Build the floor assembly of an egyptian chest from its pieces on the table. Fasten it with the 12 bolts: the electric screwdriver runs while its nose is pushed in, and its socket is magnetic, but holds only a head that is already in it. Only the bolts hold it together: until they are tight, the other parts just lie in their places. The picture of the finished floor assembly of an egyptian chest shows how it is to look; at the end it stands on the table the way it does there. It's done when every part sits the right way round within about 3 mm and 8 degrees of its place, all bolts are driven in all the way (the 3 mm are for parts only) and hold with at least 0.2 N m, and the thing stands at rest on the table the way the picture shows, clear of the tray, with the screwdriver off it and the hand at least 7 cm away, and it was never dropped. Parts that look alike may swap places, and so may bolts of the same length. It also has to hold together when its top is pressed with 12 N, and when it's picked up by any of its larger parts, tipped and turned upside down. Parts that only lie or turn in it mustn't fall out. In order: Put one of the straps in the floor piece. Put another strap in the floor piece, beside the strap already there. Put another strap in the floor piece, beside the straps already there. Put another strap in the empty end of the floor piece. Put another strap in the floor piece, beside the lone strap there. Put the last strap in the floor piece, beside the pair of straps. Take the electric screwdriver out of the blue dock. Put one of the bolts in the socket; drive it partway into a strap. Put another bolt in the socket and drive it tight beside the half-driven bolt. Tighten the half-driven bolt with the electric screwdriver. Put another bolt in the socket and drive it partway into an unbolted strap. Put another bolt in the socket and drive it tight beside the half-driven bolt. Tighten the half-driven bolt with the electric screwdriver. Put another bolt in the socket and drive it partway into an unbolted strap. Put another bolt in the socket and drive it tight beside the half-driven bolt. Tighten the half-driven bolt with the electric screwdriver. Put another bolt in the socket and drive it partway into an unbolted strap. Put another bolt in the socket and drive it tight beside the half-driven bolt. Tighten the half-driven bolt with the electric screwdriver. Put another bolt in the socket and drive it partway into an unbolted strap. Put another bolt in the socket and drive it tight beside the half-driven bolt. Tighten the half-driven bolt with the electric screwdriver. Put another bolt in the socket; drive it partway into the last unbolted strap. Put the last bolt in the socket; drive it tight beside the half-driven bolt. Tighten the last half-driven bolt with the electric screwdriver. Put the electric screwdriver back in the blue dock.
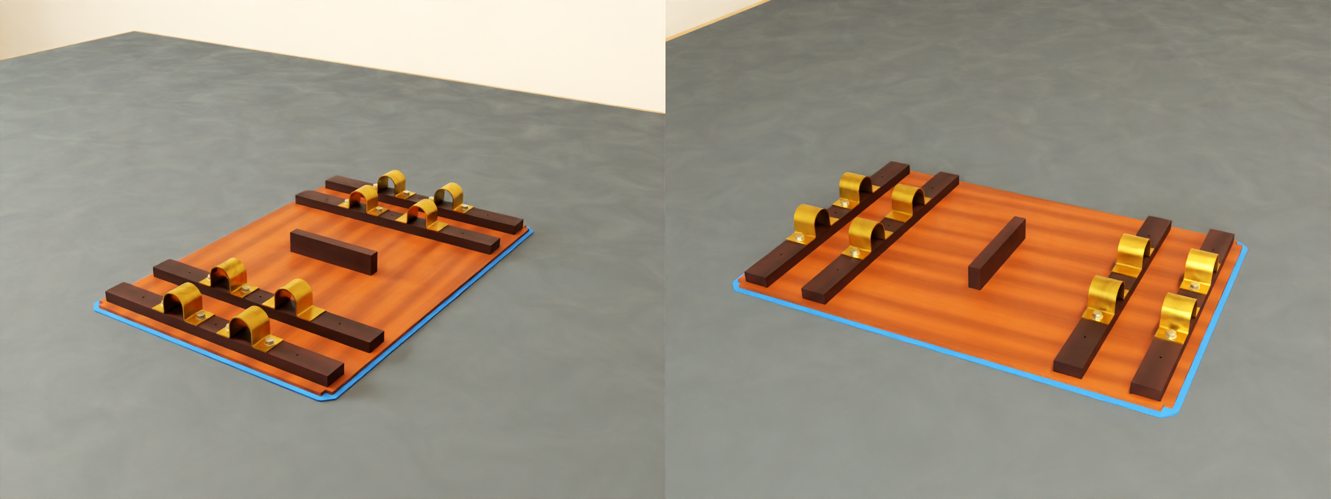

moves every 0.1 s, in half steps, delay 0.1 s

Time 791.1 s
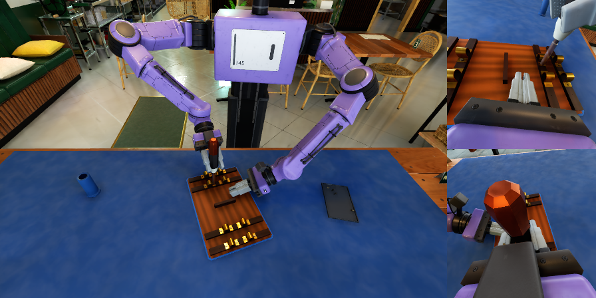C543 R495631364530550419406499465035e419551435 L509657361412545486484500599004e606571401

hold
hold
hold
hold
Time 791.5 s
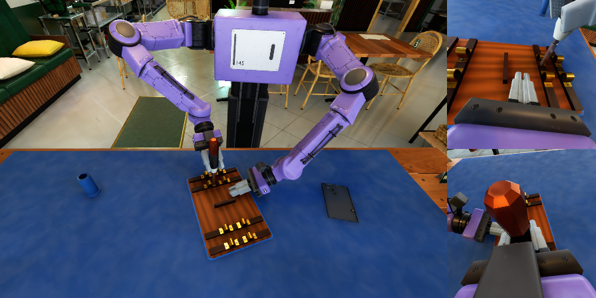C543 R496631364530551419407499464035e419551435 L509657361412545486484500599004e606570401

hold
hold
hold
hold
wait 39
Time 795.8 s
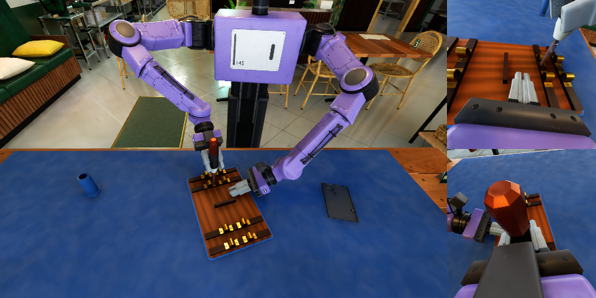C543 R495631364530550419406499465035e419551435 L509657361412545486484500599004e606570401

hold
hold
hold
hold
